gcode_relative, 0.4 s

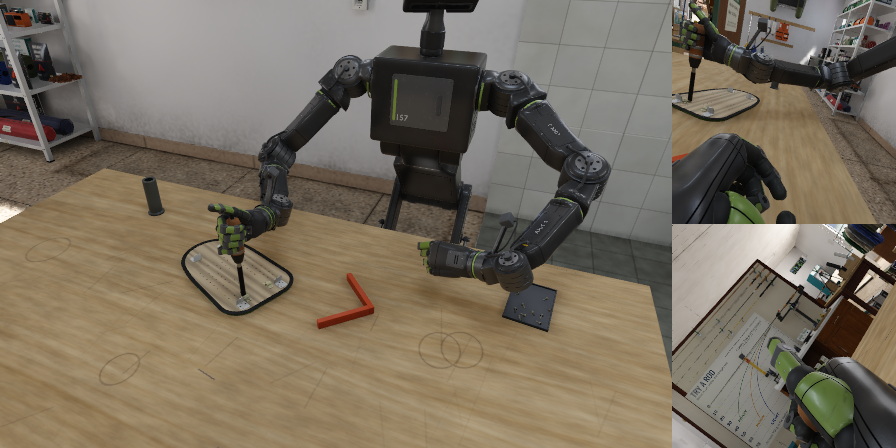R 692 -221 202, 81 57 15, 55 -82 12, 0, tips 67 95 79, 21 37 73, 5 31 65, -11 31 68, -29 45 75. L 409 133 79, -73 -39 -57, -32 92 -22, 3, tips 17 -34 106, 18 -60 108, 6 -44 74, -10 -40 66, -21 -39 60. Base. Camera 1330 255 728, -78 -32 -54, -38 93 0

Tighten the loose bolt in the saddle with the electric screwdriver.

T1 G91 G1 X-0.2 Y0.6 Z-0.6 A-0.2 B0.6 C0.0 S0.0
T2 G91 G1 X0.0 Y0.0 Z0.0 A0.0 B0.0 C0.0 S3.0
